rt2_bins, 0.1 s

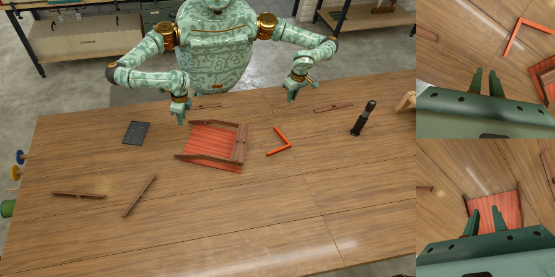R 471 -224 164, 1 0 -100, -90 43 -1, 28. L 430 294 161, 0 -1 -100, 31 -95 1, 17. Base. Camera 1343 -277 1068, -63 12 -77, 19 98 0

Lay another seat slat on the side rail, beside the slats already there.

0 128 128 128 128 128 128 191 128 128 128 128 128 128 217 128 112 128
